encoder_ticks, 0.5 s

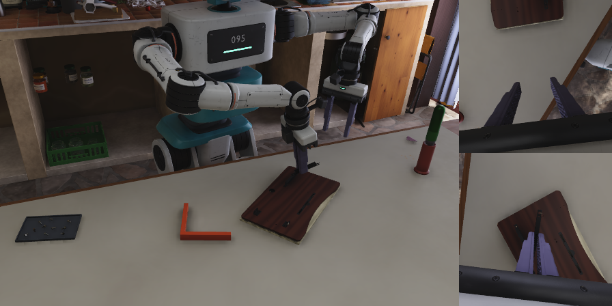R joints 87 12 -99 95 -90 67 4, 405 71 75, -2 25 -97, 98 -20 -7, 7. L joints 101 73 -106 131 -90 81 -8, 333 276 115, 0 -6 -100, -91 -42 2, 60. Torso joints 329. Base. Camera 1183 -703 774, -71 47 -52, 54 84 2
3041,2181,923,3125,1021,2806,2098,7,3197,2883,837,3543,1028,2965,1959,60,329,0,0,2048

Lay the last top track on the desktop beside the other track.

3049,2023,888,2911,1042,2915,1667,6,3197,2879,833,3548,1004,2996,1918,60,329,0,0,2048
